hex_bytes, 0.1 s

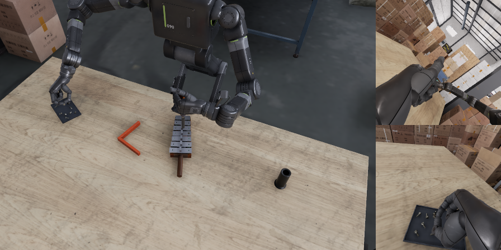R -583 1038 977, 17 90 -39, -89 -2 -45, 0, tips 18 38 106, 19 52 108, 7 45 64, -10 42 57, -22 42 52. L -41 794 836, -55 -8 83, 83 10 55, 0, tips 66 -95 79, 21 -37 72, 5 -34 67, -11 -33 66, -30 -50 75. Base. Camera 1083, 1 77 64, 100 -1 0

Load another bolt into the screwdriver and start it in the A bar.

8C57787DC89189E7B0FFF80080080080080080080080080080080080080080080086F7167C782D7FF803FFF800800800800800800800800800800800800800800800800800800
